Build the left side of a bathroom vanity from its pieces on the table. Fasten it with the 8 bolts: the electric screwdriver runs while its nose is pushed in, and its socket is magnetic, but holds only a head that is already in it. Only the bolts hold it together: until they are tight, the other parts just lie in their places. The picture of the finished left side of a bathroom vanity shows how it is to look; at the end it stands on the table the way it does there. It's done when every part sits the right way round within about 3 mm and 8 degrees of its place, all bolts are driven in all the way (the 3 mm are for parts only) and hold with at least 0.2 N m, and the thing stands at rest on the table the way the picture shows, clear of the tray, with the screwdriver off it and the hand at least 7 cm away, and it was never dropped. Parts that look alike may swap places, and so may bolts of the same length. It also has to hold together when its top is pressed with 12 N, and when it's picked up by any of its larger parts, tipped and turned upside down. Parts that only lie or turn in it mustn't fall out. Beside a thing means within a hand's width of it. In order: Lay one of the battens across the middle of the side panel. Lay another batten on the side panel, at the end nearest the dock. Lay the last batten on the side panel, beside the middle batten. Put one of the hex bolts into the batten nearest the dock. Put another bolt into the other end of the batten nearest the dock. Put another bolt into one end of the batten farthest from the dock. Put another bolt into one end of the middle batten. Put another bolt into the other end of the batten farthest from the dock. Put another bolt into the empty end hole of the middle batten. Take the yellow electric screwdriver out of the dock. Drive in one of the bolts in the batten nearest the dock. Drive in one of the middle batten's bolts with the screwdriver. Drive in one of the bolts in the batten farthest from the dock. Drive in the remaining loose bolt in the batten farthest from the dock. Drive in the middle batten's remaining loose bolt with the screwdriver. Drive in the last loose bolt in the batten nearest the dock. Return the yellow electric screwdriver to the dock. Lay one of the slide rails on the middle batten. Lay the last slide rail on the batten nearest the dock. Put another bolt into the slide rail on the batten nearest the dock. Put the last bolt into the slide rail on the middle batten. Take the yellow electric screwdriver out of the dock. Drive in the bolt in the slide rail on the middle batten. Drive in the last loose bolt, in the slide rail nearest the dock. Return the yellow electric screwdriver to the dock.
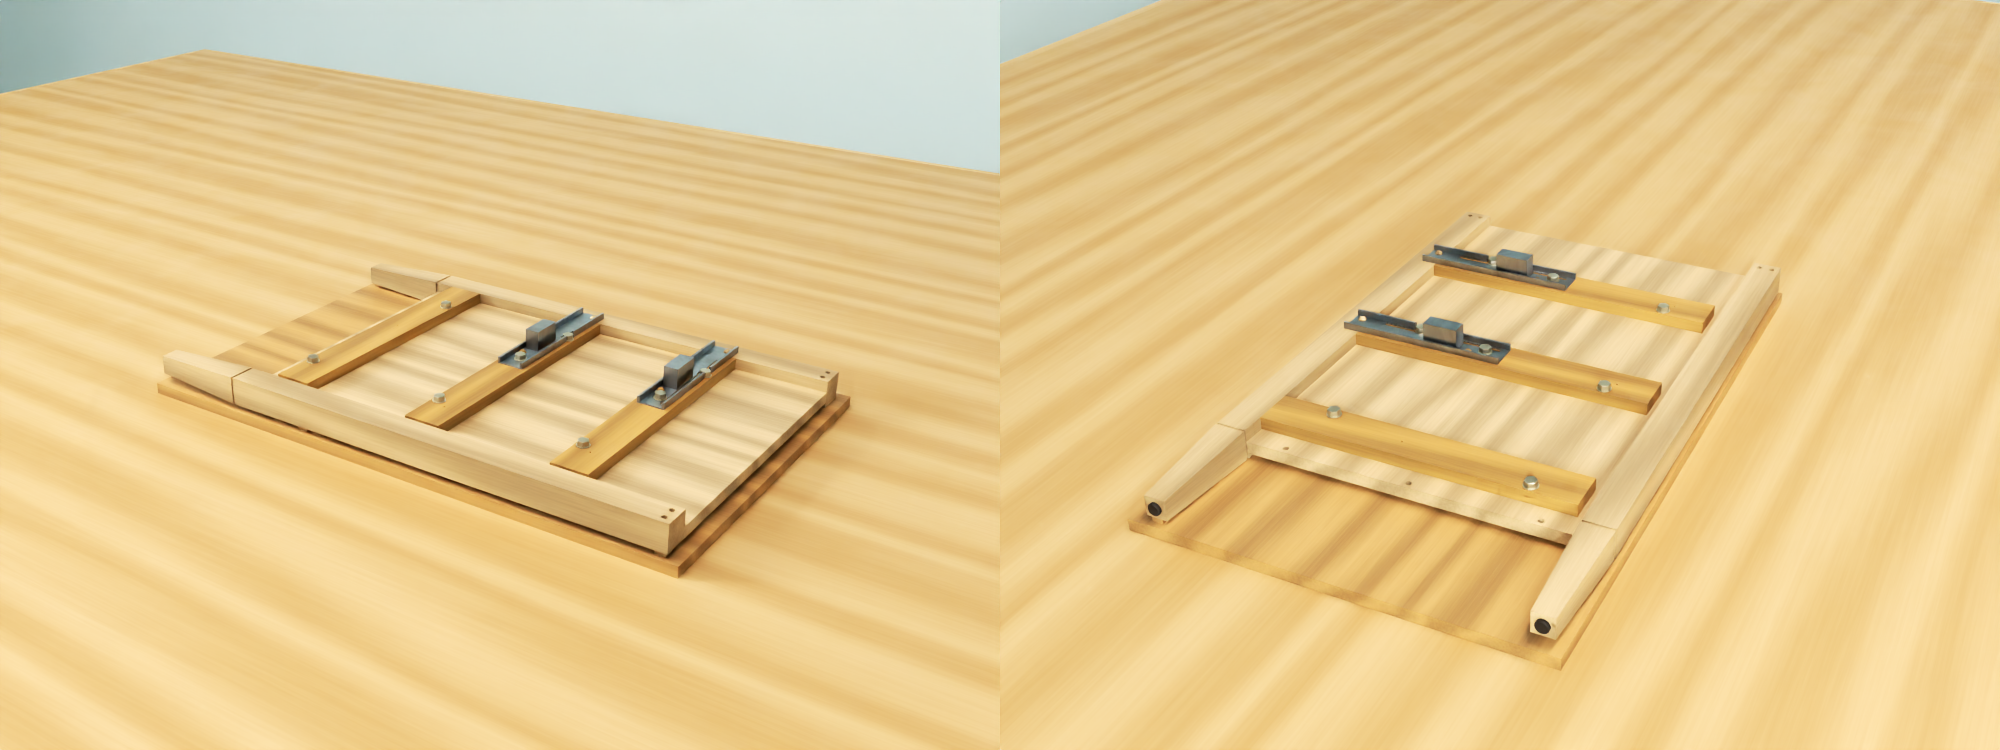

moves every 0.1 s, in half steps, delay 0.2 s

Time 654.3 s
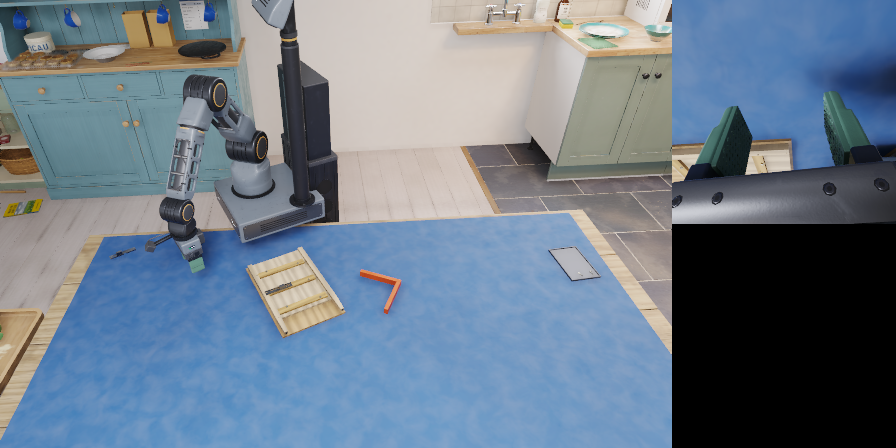C538 R384745524503600502445500583064e403635579

R409502538509500489500
R411504539509500489500
R411506542510500487500
R408506545511500486500
R409510548511500486500
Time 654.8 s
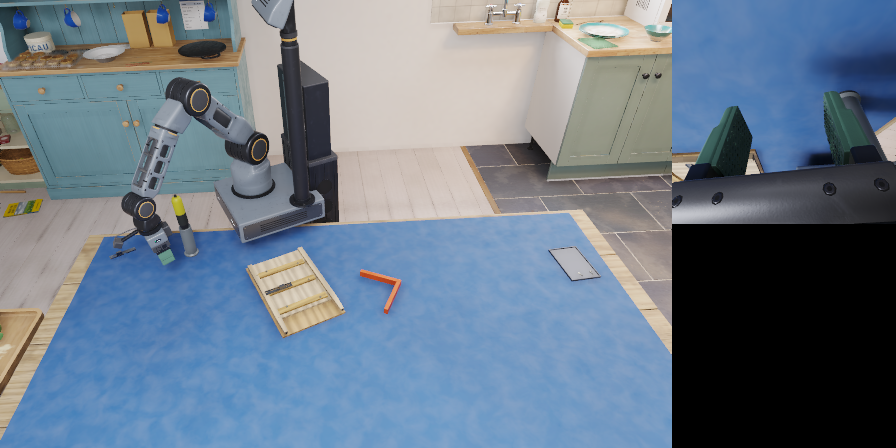C538 R360745535512599508444500583064e390638581

R409512548512500484500
R412516547512500484500
R413520549514500483500
R419522551514500483500
R428522553512500484500
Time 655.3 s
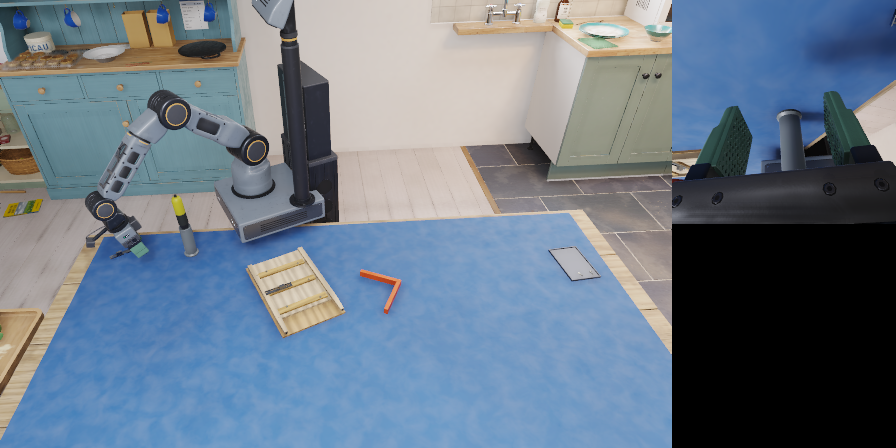C538 R336748547527595519444499583064e373649582

R440524550510500487500
R452526548509500489500
R464528543507500491500
R479526537505498494500
R492522529504498495500
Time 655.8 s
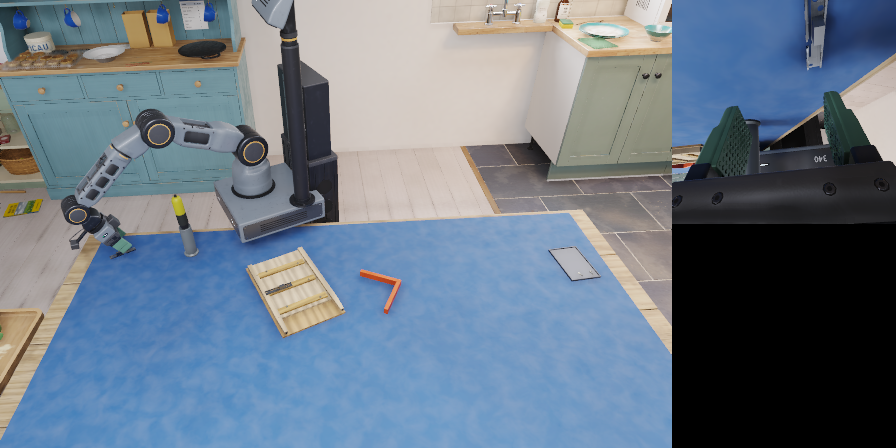C538 R318754561540587528445499583064e359665584

R500518523
R504512514
R503504505
hold
hold
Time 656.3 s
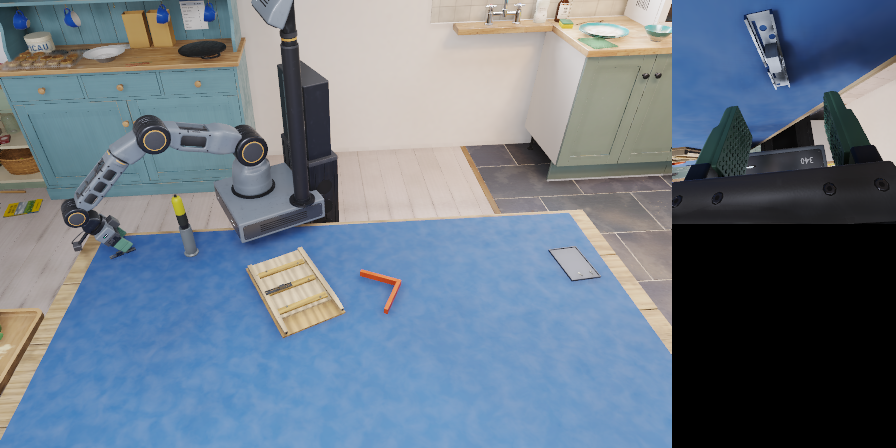C538 R315759568543585531444499583064e355669587

hold
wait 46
R500500500499500502462
R498500499494500508500
R495500496489502517500
R489502494483502525500
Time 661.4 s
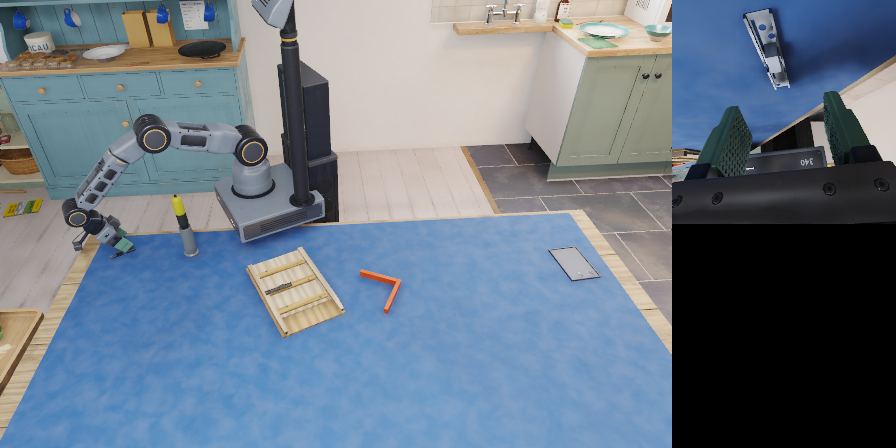C538 R316759568542586530444499583064e355669587

R485506493478502531500
R485512490474502536500
R486514492476502537500
R491514495478500534500
R494514498482500526500
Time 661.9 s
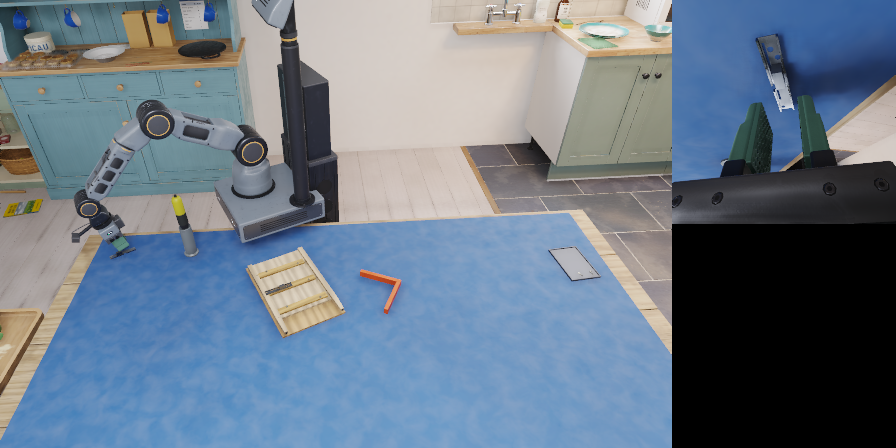C538 R313761566518597513445499584026e359659590

R497518498488500519500
R497520498493500512500
R498520499
R502516501499500502474
R502510501
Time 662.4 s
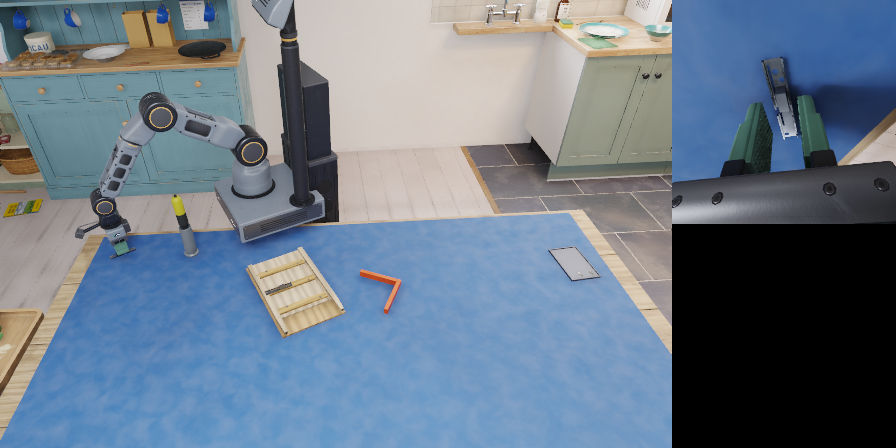C538 R311766565499600501445499584026e362653592

hold
hold
hold
hold
hold
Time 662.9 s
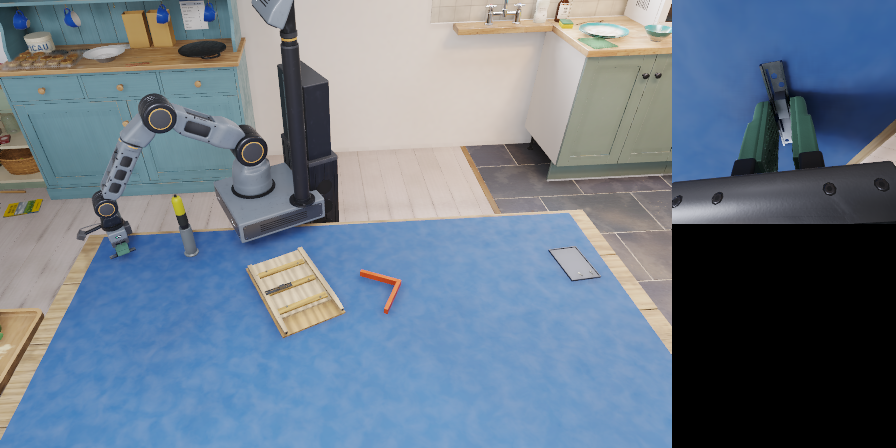C538 R312768566499600501445499584010e362654591

hold
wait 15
R498490499
R498476496
R500466484500490500500
R505462471500476500500
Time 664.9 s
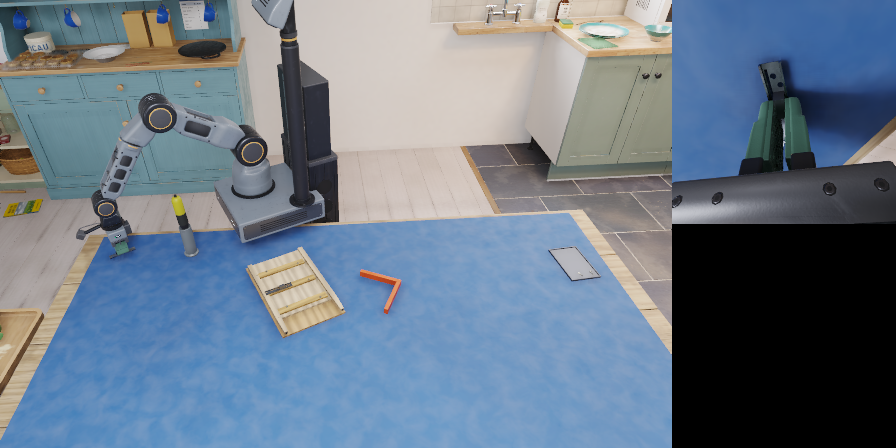C538 R311766565499600501445499584007e362654592

R513462462500460500500
R523464462500444500500
R530470465501434498500
R536476470501432498500
R541480471498430499500
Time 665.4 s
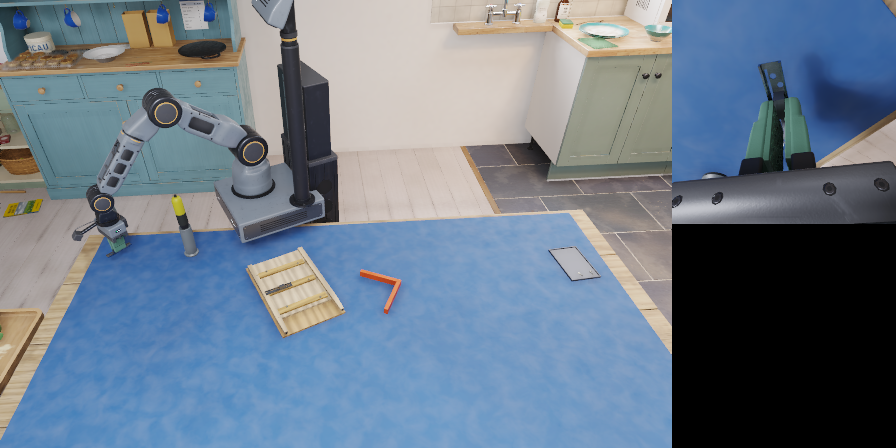C538 R315757557499600501420499560007e367649590

R545484472498430499500
R547486473500430500500
R547486476500428500500
R546486478500428500500
R547488476500430500500
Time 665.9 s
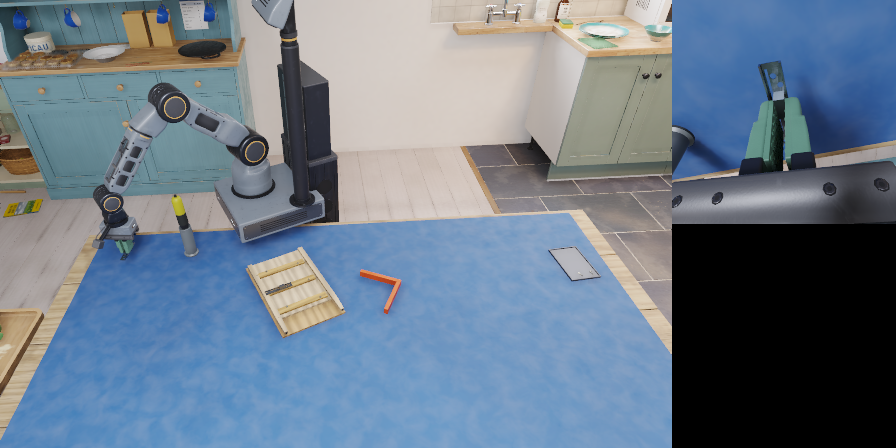C538 R326752550499600501400499500007e374644587

R548488474500430500500
R548488474500430500500
R553488475501428498500
R555488475501428498500
R560490476500430500500
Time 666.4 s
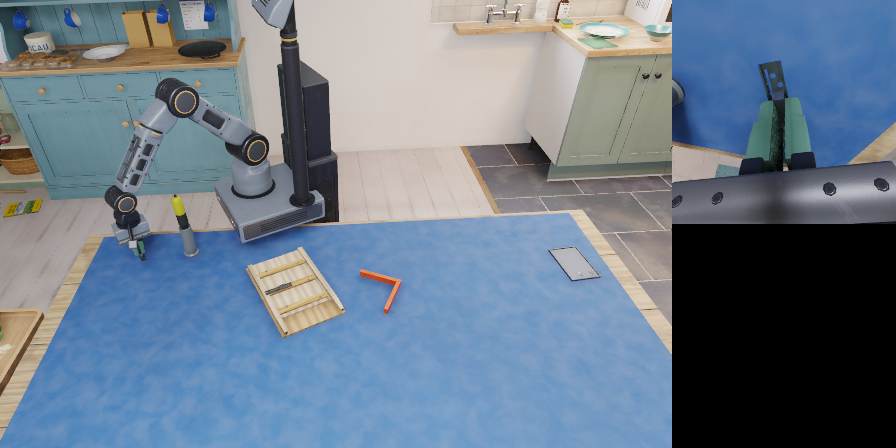C538 R339749543499600501421500439007e381640585

R561490477498430499500
R563492481498430499500
R566494484500430500500
R573494481500430500500
R582494480501428498500
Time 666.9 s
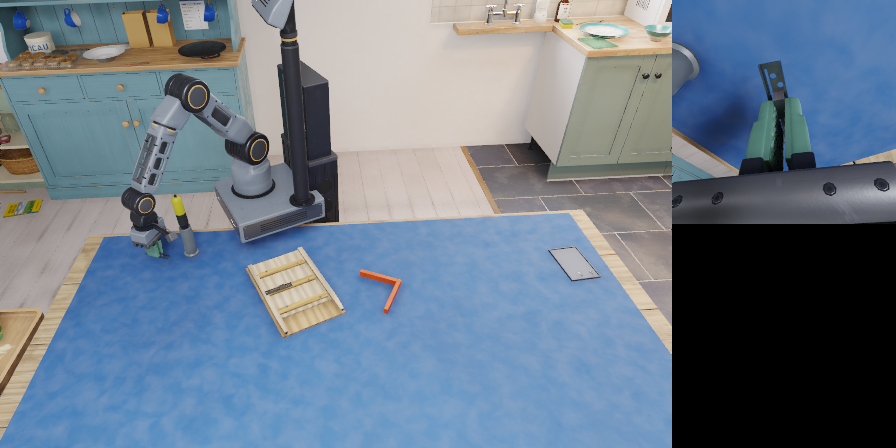C538 R355746537499600501475500403007e390636584

R590496479501432498500
R596496479498440499500
R600498477498454499500
R603500477500468497500
R601502475501482498500
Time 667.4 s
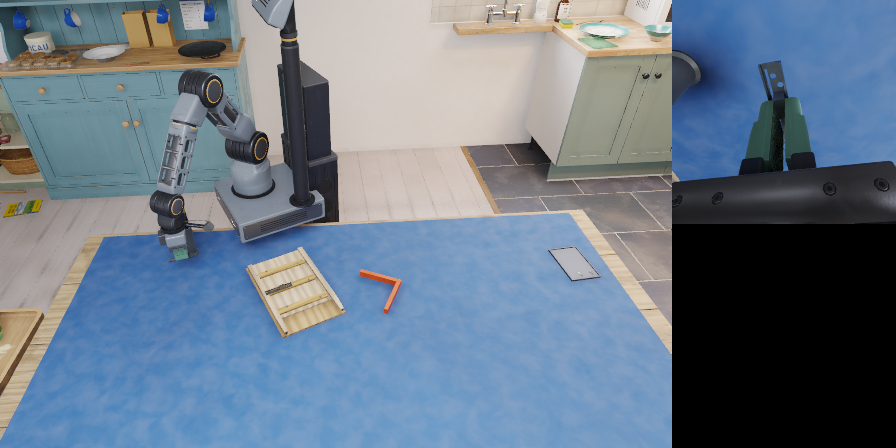C538 R378745531499600500534501406007e401633583

R599502478
R598504483498500499500
R597508487
R599514491
R602518494
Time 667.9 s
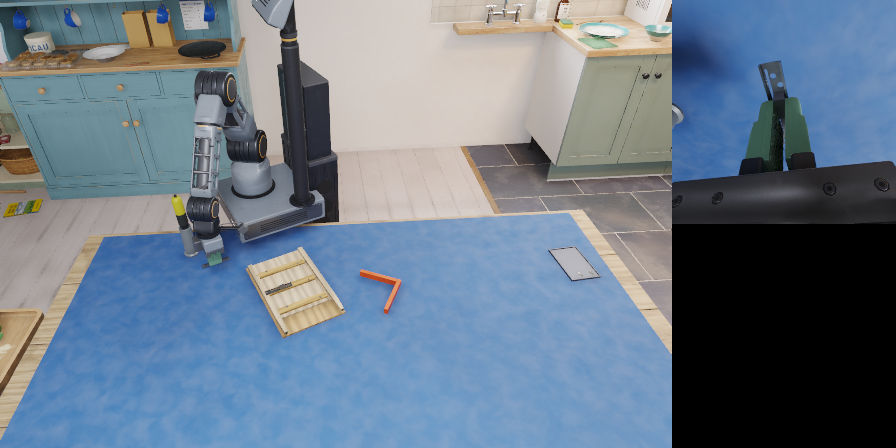C538 R402746525499600501546501411007e412632581

R598520501
R590522512500502497500
R578524518
R567526522
R550526527
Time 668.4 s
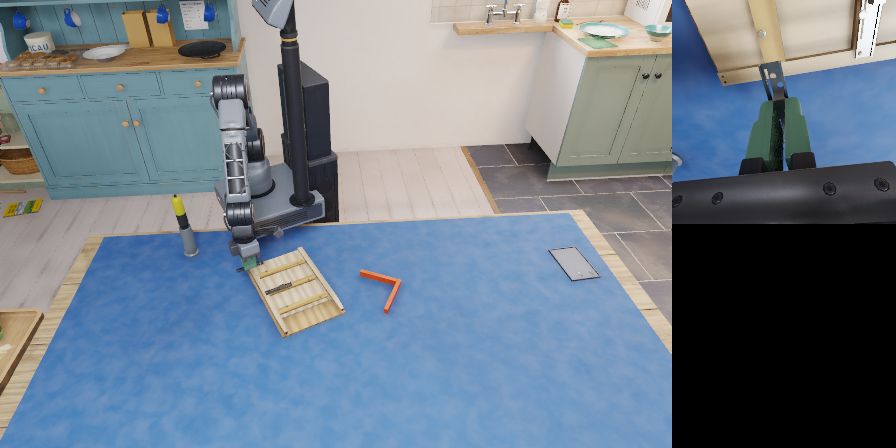C538 R429751525500600500546500411007e423634578

R532524530
R519520525
R509518515
R504514508
hold
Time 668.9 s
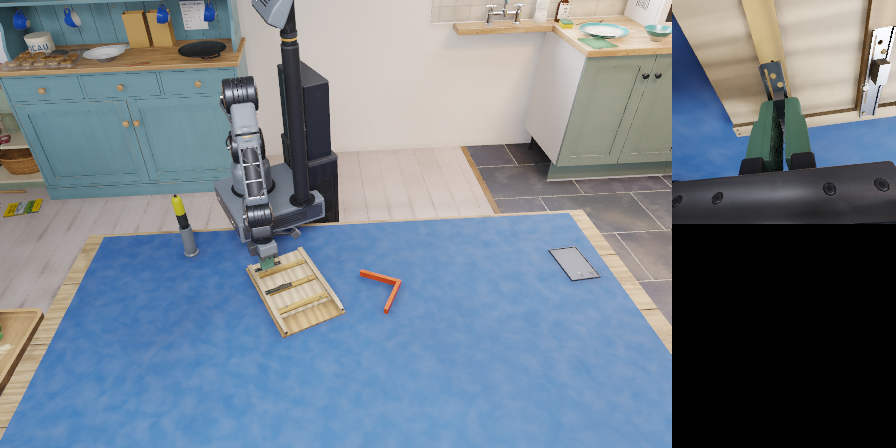C538 R440757532500600500545500411007e429636576

hold
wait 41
R500502500
R498506499
R500510497
R500510497
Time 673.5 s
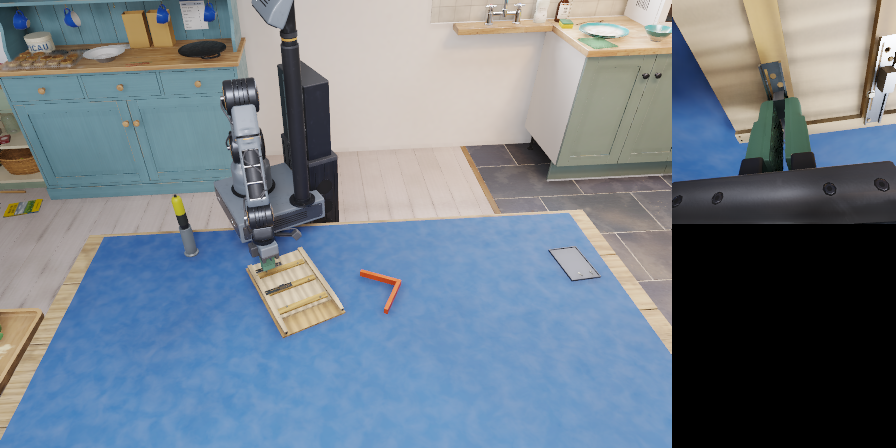C538 R440759532501600500545500411007e429636575

R498510499
R498508499
R498506499
R500506500
R500506500
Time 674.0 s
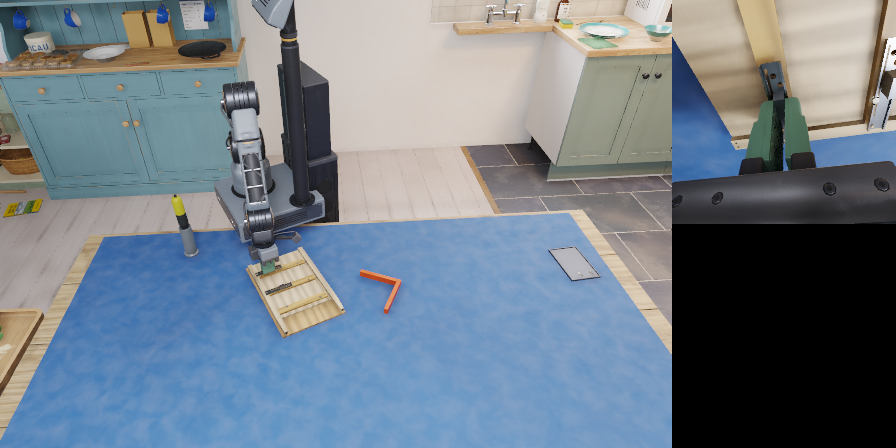C538 R440761532501600500545500411007e430638573

R501504498
hold
hold
R502504501
hold
R499502502
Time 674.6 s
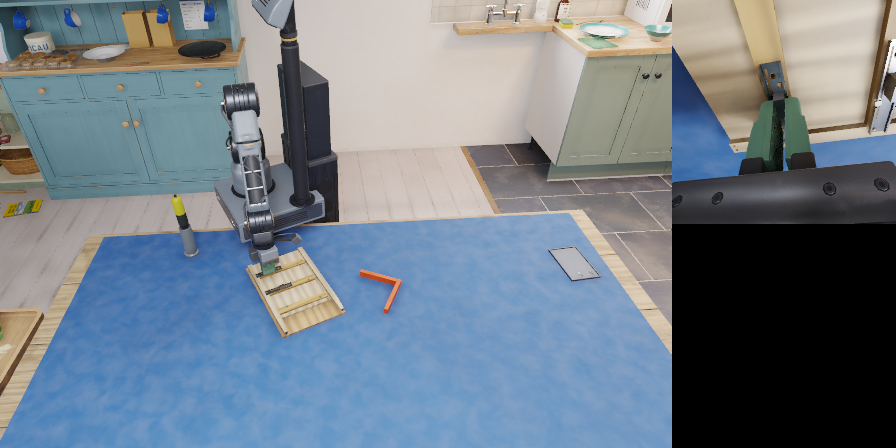C538 R440762532500600500545500411007e430639573

hold
R498502499
hold
R500502497
R501502496
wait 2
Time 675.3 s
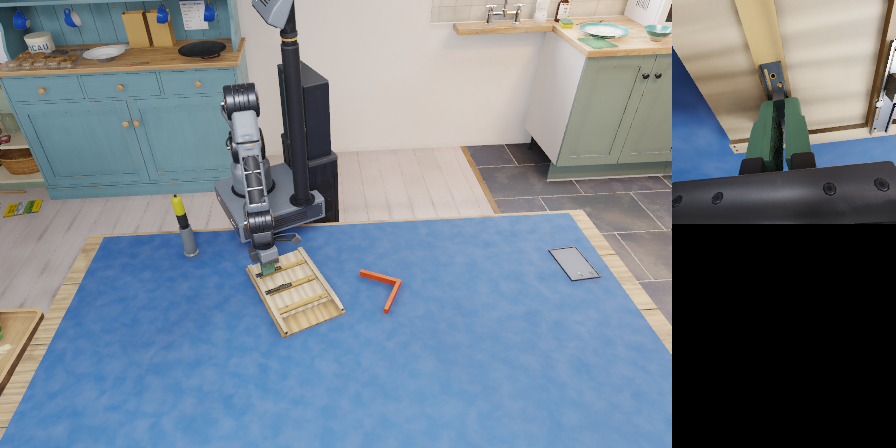C538 R439763532500600500545500411007e430639572

R501502498
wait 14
R501502498499500502515
R501502498499500502513
R501502498500500500500
hold
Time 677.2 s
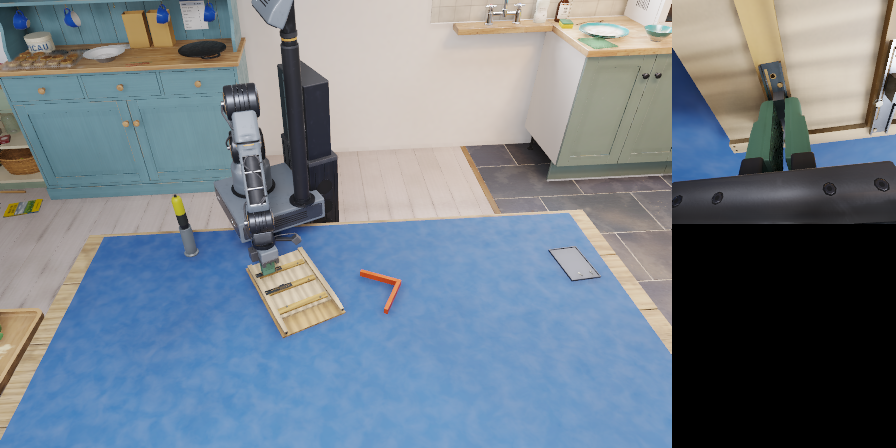C538 R439763532500600500545500411007e430639572

hold
hold
R499496502
R499486502
R496478499500500500536
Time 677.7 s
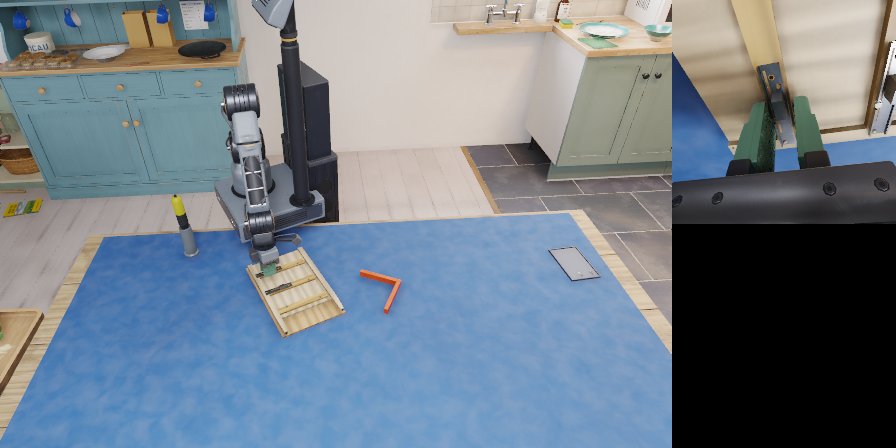C538 R440763532500600500545500411020e430639572

R489474494
R486476492
R486482492
R488490493
R492496497
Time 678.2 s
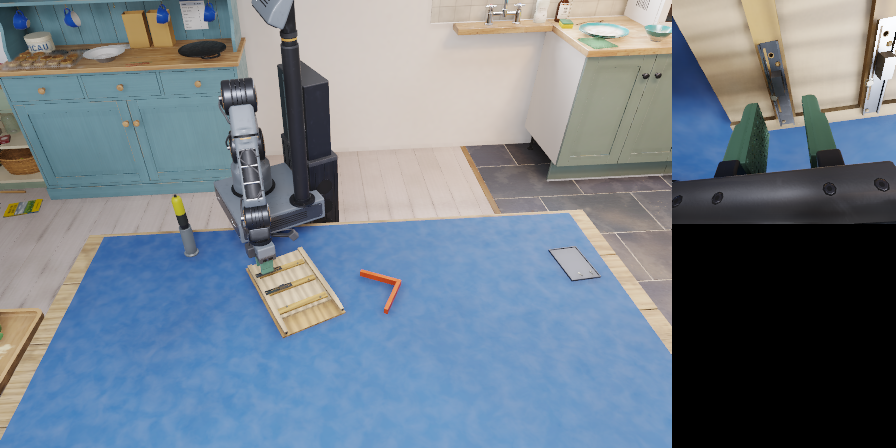C538 R437757530500600500545500411036e428636575

R498498499
hold
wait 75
R500494500
R500482500
R499474502
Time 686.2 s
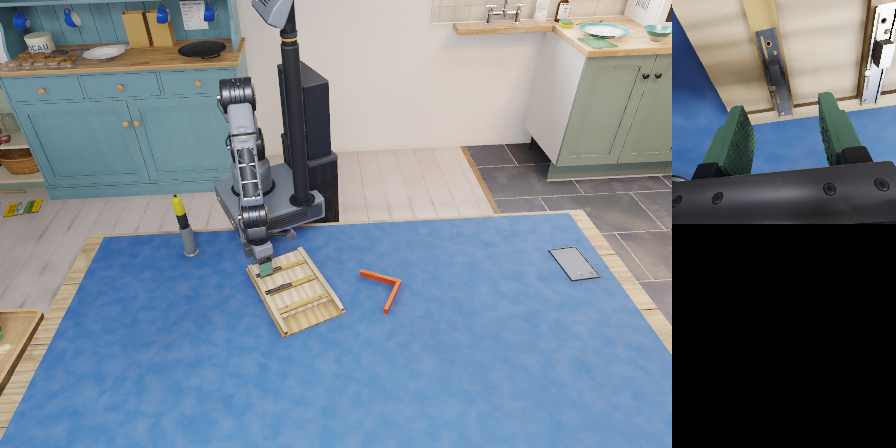C538 R436756530500600500545500411056e427636576

R499472502
R499480502
R499490502
hold
hold
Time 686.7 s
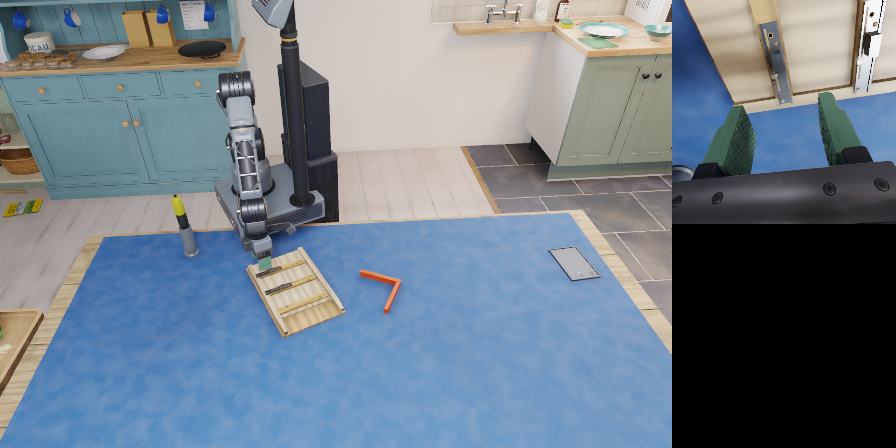C538 R436751530500600500545500411056e427633580

hold
hold
B496500500
B488500500
B476500500
B465500500
